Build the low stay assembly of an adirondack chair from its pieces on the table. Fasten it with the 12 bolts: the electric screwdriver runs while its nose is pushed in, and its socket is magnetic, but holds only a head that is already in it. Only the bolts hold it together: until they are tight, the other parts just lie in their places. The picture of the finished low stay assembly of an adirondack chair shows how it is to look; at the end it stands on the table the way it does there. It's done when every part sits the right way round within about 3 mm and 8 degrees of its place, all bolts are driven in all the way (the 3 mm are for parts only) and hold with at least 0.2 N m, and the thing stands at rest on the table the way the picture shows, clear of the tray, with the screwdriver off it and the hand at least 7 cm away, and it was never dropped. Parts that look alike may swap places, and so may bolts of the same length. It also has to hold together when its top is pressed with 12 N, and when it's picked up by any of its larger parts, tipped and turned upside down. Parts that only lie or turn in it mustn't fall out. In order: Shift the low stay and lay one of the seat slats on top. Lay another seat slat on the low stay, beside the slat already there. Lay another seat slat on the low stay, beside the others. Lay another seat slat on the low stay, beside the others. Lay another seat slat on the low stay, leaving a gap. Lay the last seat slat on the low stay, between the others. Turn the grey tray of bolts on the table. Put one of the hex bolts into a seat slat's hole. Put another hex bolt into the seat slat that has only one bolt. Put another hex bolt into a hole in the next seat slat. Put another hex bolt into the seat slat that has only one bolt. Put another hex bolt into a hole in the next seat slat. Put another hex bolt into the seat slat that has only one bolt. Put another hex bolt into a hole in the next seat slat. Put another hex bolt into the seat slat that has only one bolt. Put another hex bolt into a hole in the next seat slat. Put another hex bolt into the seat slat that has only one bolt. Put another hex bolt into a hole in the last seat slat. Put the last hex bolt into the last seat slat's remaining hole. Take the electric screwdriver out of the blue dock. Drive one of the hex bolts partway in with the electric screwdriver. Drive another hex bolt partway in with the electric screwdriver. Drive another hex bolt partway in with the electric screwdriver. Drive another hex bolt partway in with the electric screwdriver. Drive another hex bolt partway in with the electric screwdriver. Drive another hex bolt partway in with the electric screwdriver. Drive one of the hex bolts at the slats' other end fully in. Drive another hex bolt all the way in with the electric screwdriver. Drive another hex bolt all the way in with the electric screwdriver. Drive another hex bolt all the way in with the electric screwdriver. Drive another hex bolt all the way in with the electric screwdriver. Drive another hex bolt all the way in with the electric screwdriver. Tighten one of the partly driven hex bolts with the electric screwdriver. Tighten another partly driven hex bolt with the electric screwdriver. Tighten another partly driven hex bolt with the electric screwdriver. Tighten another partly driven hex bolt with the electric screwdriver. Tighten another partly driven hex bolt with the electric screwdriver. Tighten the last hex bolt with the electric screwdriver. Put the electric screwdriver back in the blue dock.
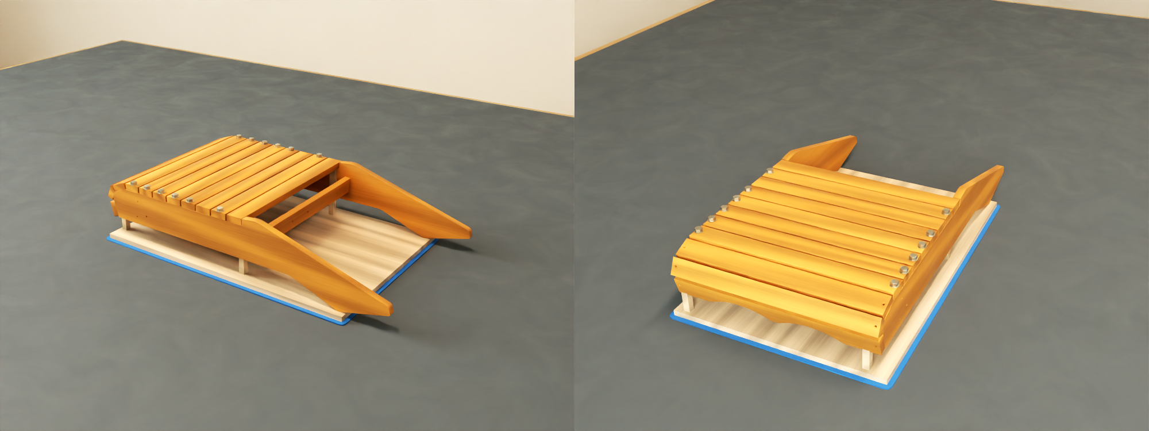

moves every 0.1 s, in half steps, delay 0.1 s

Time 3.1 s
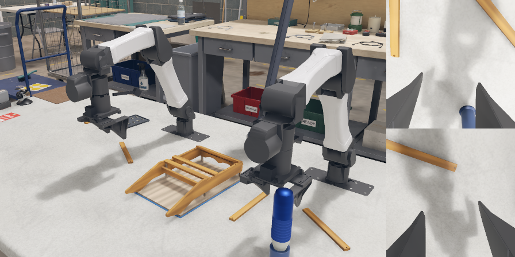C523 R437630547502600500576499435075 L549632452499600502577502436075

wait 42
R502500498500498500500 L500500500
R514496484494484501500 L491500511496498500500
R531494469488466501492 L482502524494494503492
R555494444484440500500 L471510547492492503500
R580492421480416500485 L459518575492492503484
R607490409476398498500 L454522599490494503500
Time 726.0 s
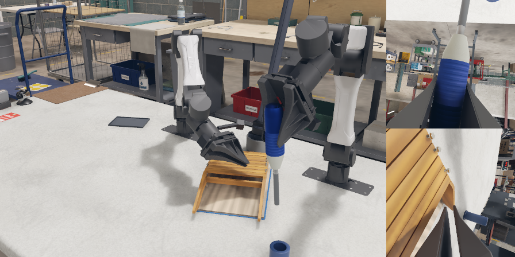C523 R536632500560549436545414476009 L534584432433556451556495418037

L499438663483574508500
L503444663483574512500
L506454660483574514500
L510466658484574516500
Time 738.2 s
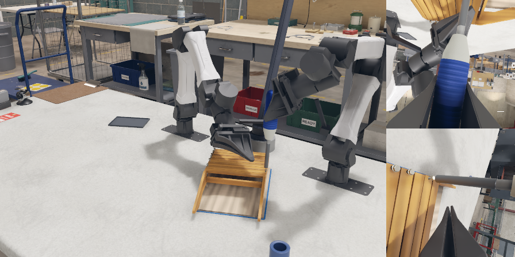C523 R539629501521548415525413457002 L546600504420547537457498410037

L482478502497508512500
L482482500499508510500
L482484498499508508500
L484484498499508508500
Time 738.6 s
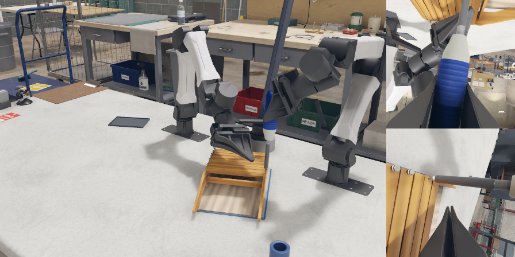C523 R539629501521548415525413457002 L546600504420548537457499410037

hold
hold
L488476501495506511500
hold
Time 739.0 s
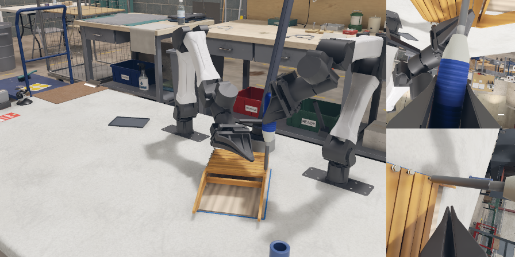C523 R539629501521548415525413457002 L545602503421548539457501410037

hold
hold
L488476499
hold
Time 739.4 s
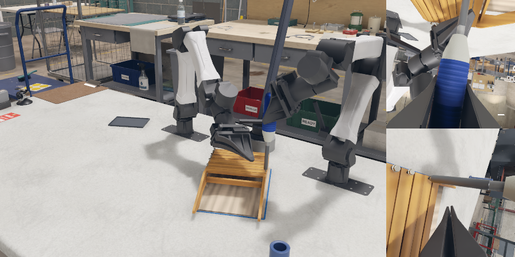C523 R539629501521548415525413457002 L545602503421548539457501410037

hold
hold
hold
hold
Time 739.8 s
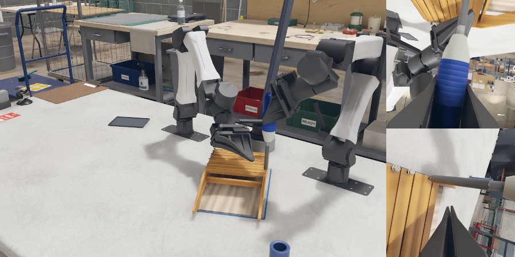C523 R539629501521548415525413457002 L545602503421548539457501410037

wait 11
L488478499495504511500
L490482497
L489484495495504509500
hold
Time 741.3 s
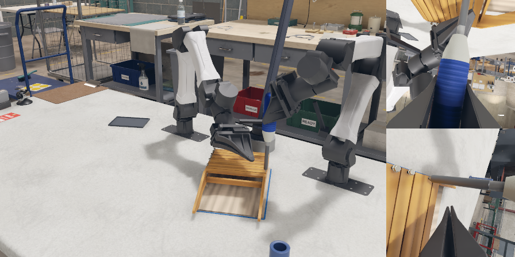C523 R539629501521548415525413457002 L545602503421548539457502410037

L487484495493506511500
hold
hold
L487484495491506511500
hold
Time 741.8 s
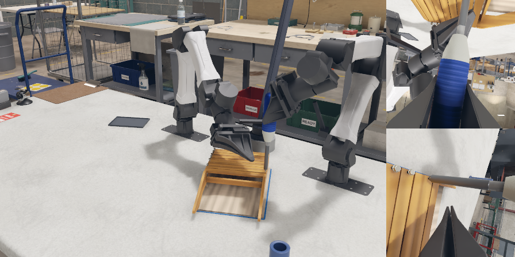C523 R539629501521548415525413457002 L545602503421548539457502410037

L487484493
hold
hold
L489484495
L489484495493504511500
hold
L490484497495504511500
hold
hold
L490484497
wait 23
L489484495495504509500
hold
L487484493493504511500
hold
L487484493491506511500
hold
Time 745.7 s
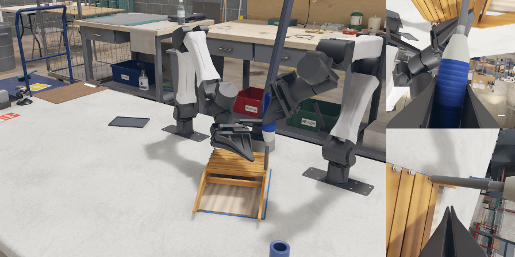C523 R539629501521548415525413457002 L545602503421548539457502410037

hold
L487484491489506511500
L487482491
hold
hold
L487482491491504511500
L487482493493504511500
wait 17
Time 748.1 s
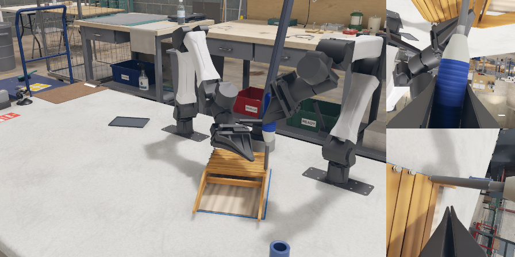C523 R539629502521548415525413457002 L545602503421548539457502410037

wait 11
L487484493495504509500
L487484495
hold
L487482493493504511500
hold
L487484491491504511500
L487484491491506511500
L487484491489506511500
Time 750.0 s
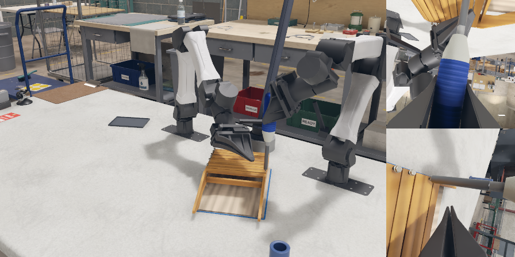C523 R539629502521548415525413457002 L545602503421548539456502410037

hold
L487482489
L487482489487506513500
hold
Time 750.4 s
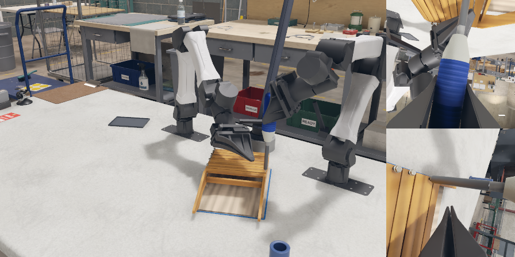C523 R539629502521548415525413457002 L545602503421548539456501410037

L487484491489504511500
L487484493493504511500
hold
hold
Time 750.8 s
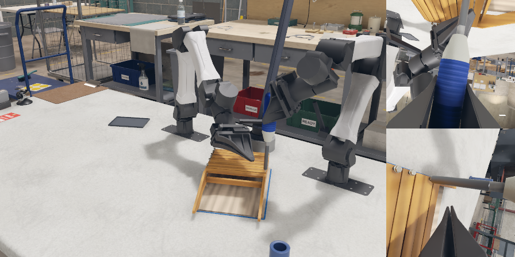C523 R539629502521548415525413457002 L545602503422548539456501410037

hold
hold
hold
hold
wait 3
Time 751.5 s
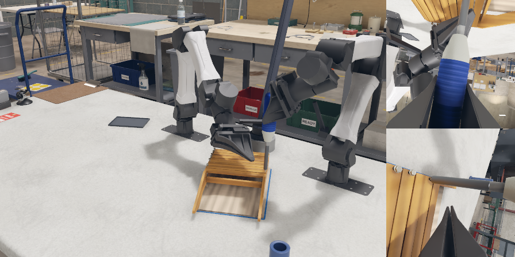C523 R539629502521548415525413457002 L545602503421548539456501410037

hold
hold
hold
hold
hold
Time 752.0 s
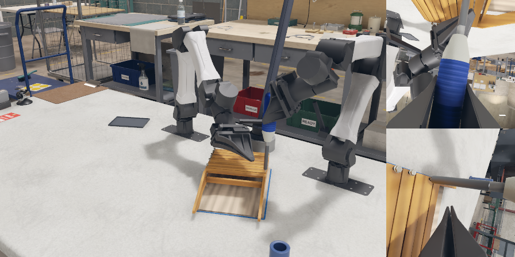C523 R539629502521548415525413457002 L545602503421548539456501410037

hold
hold
hold
hold
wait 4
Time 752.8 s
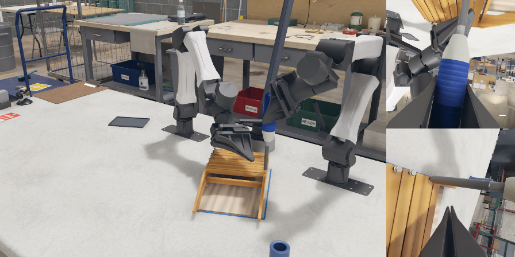C523 R539629502521548415525413457002 L545602503421548539456501410037

hold
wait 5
L488478497493504513500
L492462505490506519500
L495452511488506523500
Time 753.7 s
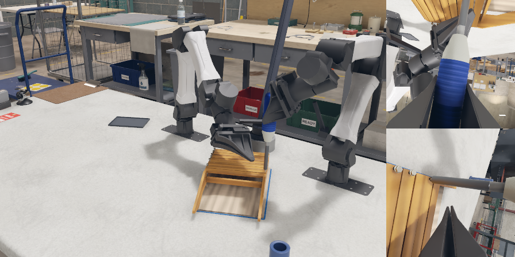C523 R539629502521548415525413457002 L545602503421548539456501410037

L495450511
L495450513488506523500
hold
L489462509494508519500
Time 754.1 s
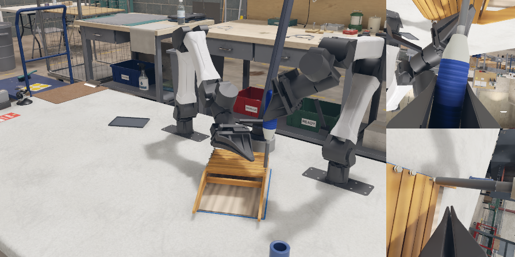C523 R539629502521548415525413457002 L546600504420547538456498410037

L489464507
hold
hold
hold
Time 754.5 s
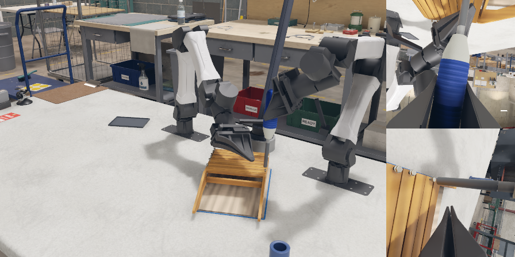C523 R539629502521549415525413457002 L546600504420547538456497410037

hold
hold
hold
hold
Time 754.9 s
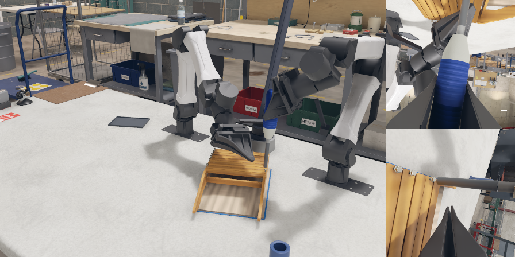C523 R539629502521549415525413457002 L546600504420547538456497410037

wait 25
L486468503497508514500
L484474500499506512500
L484480498501506510500
L483482496501506508500
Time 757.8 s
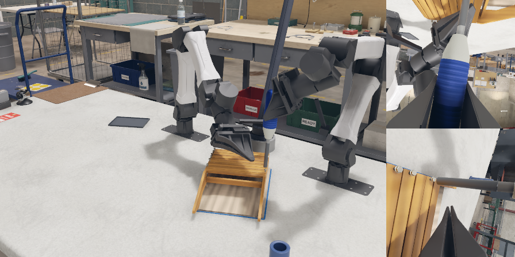C523 R539629502521549415525413457002 L546600504420547538456498410037

L483484496501506508500
L484482498501504508500
L486480499
L486476501499504510500
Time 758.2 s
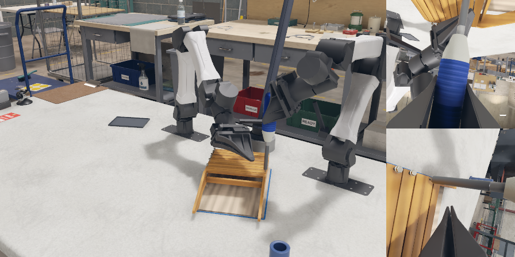C523 R539629502521549415525413457002 L545602504422548540456501410037

hold
hold
hold
L488476499
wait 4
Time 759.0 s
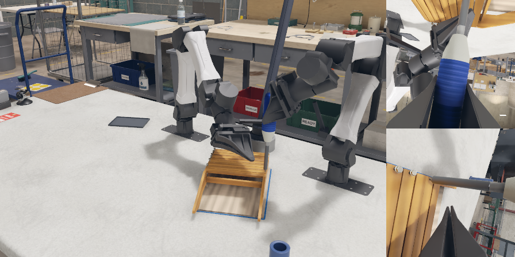C523 R539629502521549415525413457002 L545602504422548540456501410037

hold
hold
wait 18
L488478499
L488482497497504508500
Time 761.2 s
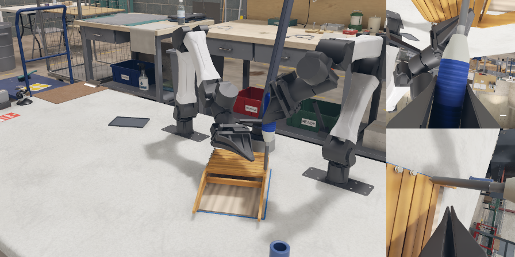C523 R539629502521549415525413457002 L545602504422548540456501410037

L487484495
L487486495495504509500
L487484495493504511500
hold
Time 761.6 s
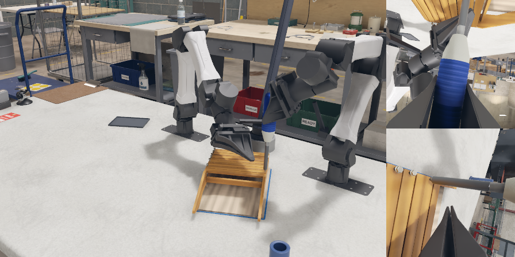C523 R539629502521549415525413457002 L545602504422548540456502410037

L487484493
L489484493491506511500
hold
hold
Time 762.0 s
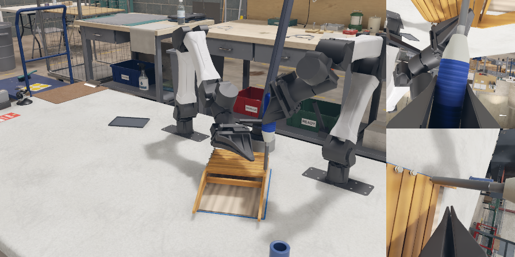C523 R539629502521549415525413457002 L545602503422548540455501411037

hold
hold
L490482497493504511500
L488482499495504511500
hold
L488482497497502510500
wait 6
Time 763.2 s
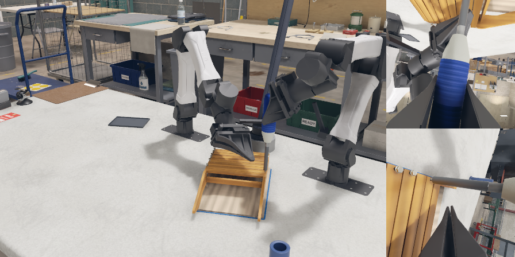C523 R539629502521549415525413457002 L545602503422548540455501411037

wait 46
L492486499497502506500
L500498500500500500500
L506510501501498494500
L508520499503498490500
L508526497505496485500
L510530495506496483500
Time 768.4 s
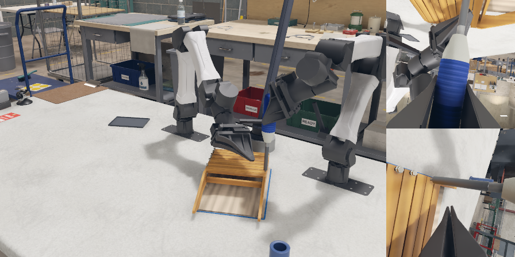C523 R539629502521549415525413457002 L545602503422549540455501411037

L510534495506496481500
L512536495506496481500
L514536497506496481500
hold
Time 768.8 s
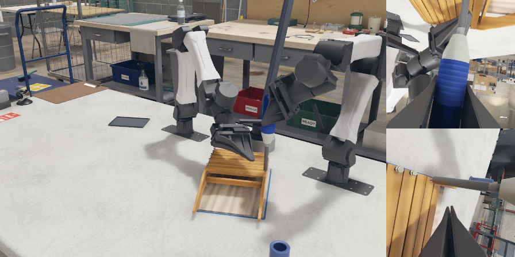C523 R539629502521549415525413457002 L545603503423549540455503411037

hold
L514534499
hold
hold
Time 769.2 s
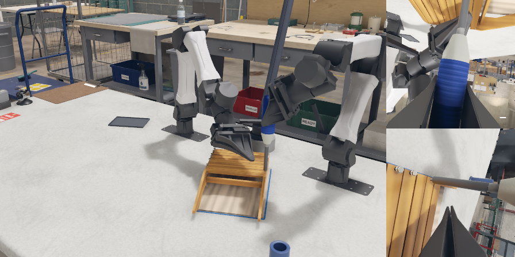C523 R539629502521549415525413457002 L545603503423549540455503411037

L514534499506496481500
L514534497
hold
hold
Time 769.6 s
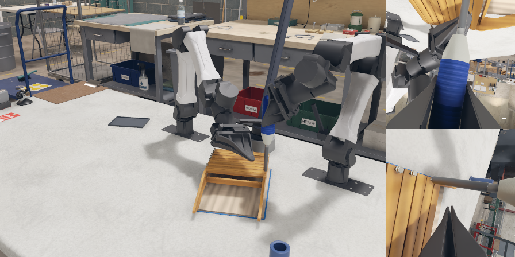C523 R539629502521549415525413457002 L544604502423550540455503411037

hold
hold
L514524501503498488500
L509500505498500498500
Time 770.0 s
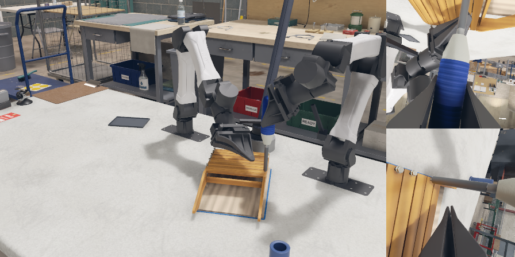C523 R539629502521549415525413457002 L544604502423550540455504411037

L503482510495502507500
L499470510493504513500
L495468509493504515500
L492470505
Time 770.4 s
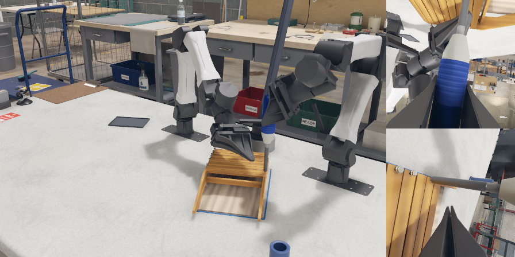C523 R539629502521549415525413457002 L545603503422549540455502411037

hold
hold
L492472505
hold
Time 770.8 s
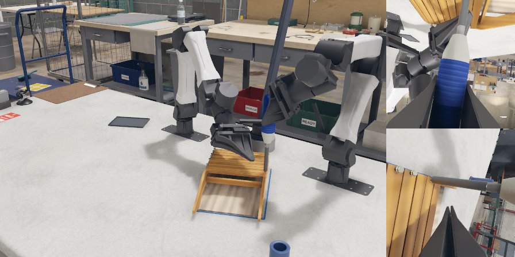C523 R539629502521549415525413457002 L545602503422549540455502411037

hold
hold
hold
hold
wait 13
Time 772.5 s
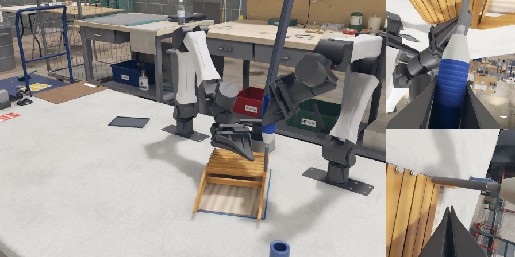C523 R539629502521549415525413457002 L545603503422549540455502411037

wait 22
L492468505495504515500
L491454509492506521500
L489438513489508529500
L486424516486510536500
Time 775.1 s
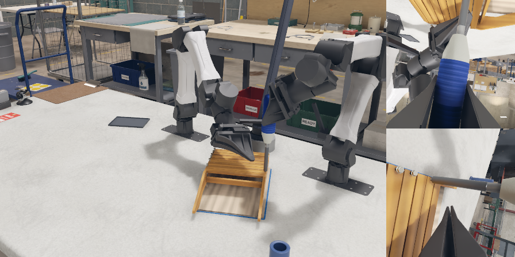C523 R539629502521549415525413457002 L545603503422549540455502411037

L484416516484512540500
L481418514484512540500
L481426512
L485440508489510527500
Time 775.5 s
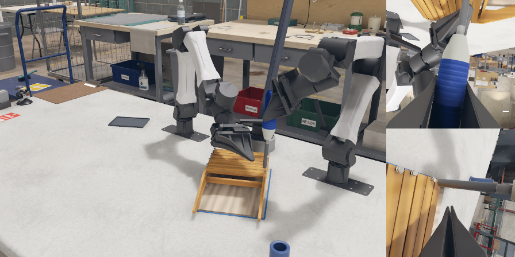C523 R539629502521549415525413457002 L545600504420546539454496411037

L493450507490506523500
L497456508490504519500
L499460510490504517500
L499462510
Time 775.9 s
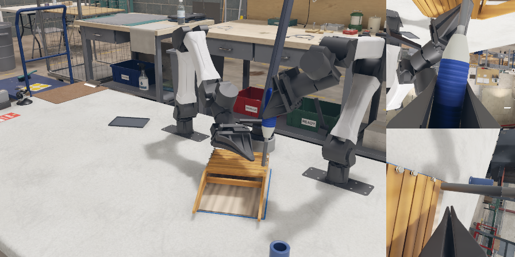C523 R539629502521549415525413457002 L545598504419545538455494411037

L497466510
R497496510 L498474524495510513500
R500496518 L502478542497516510500
R501496526502504500500 L503478554497520510500
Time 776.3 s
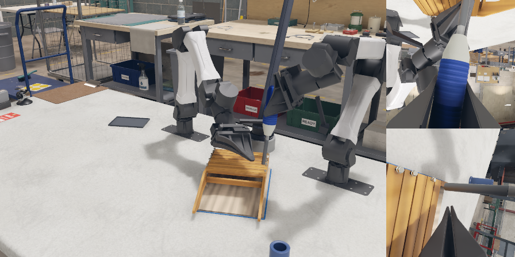C523 R539629502521549415525413457002 L546597505419544538454492411037

R501496534502506500500 L506478556497522510500
R502496540 L507480550497520510500
R502498542500506500500 L506486538499516508500
R500500540 L502500524502510502500
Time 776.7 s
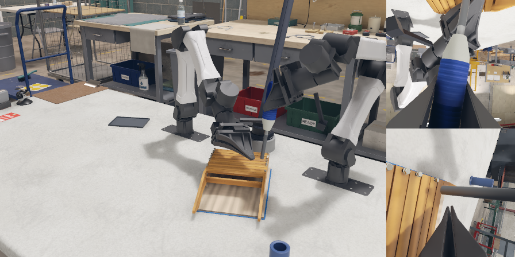C523 R539629504521549415525413456002 L547596512422543544447490416037

R500502536 L499512512505504493500
R499500530 L497518506507500491500
R500496522500502500500 L496518504507500491500
R500496518
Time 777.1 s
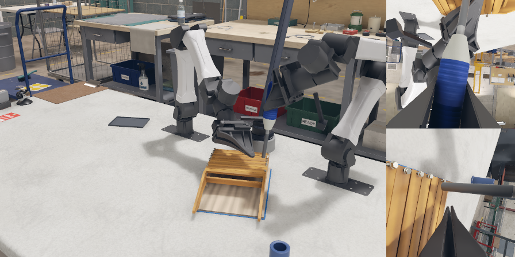C523 R540630509520549415525414456002 L548597514424545547444493417037

R499496514 L496504504
L496496504502502502500
R497498512502502500500
R497500512
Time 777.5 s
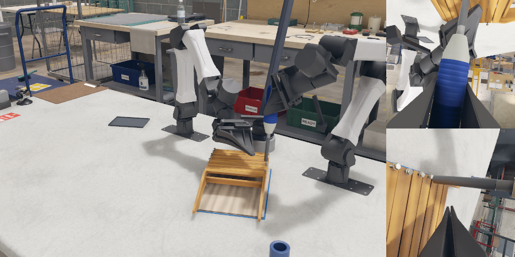C523 R540629510520548415525413457002 L548600514426547547445497416037

L494492505
hold
hold
hold
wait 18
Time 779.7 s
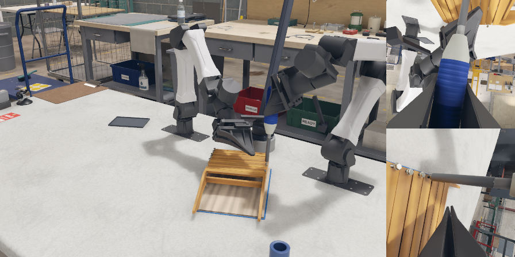C523 R540629510520549415525414456002 L549600514426548547445498416037

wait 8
L492486505499504508500
L493472507497504514500
L495462509494506519500
L495460509
L495456511494506521500
L493442515492506525500
L493440513490506525500
L488460503494504519500
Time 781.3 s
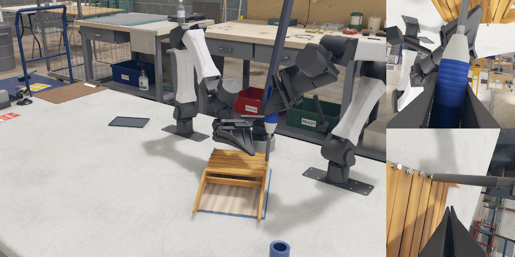C523 R540629510520549415525414456002 L549600515425547547445496416037

L485482493495504513500
L483492488499502510500
L482494486499502508500
L485492489
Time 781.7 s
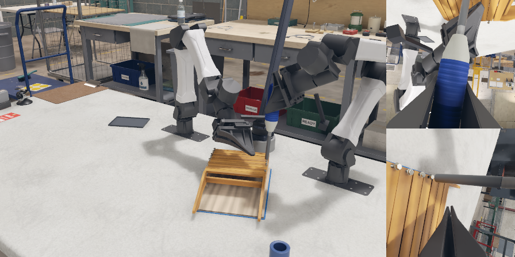C523 R540629510520549415525414456002 L549599515425547547445495416037

L487490493499504510500
hold
hold
hold
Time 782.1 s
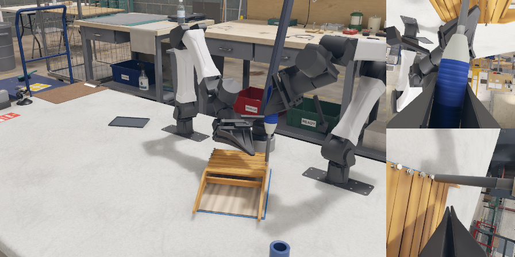C523 R540629510520549415525414456002 L549600513425548546446496416037

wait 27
L490478505499506514500
L489470509497508514500
L489468509498508516500
L487466511
hold
hold
hold
hold
L487470507497508514500
L484472506499508512500
L482476506499506510500
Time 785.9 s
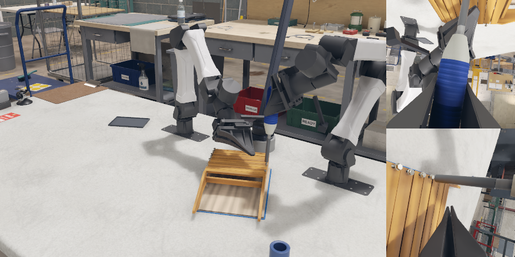C523 R540629510520549415525414456002 L549600514426548547445496417037

L482480504501506508500
L484482502501506508500
L484484498501504508500
L486484497501502508500
